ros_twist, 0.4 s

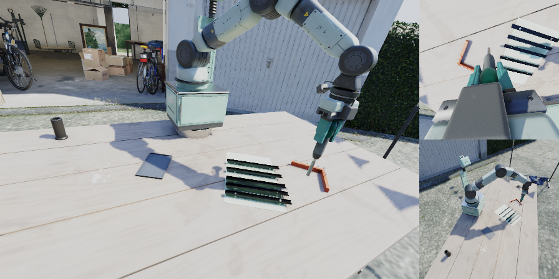R 556 202 218, 0 1 -100, -11 -99 -1, 34. Camera 861 -373 451, -77 43 -47, 43 90 11

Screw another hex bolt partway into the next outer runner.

twist: {linear: {x: -0.007, y: -0.204, z: -0.030}, angular: {x: -0.02, y: -0.01, z: -0.89}}
gripper: {position: 0.000}
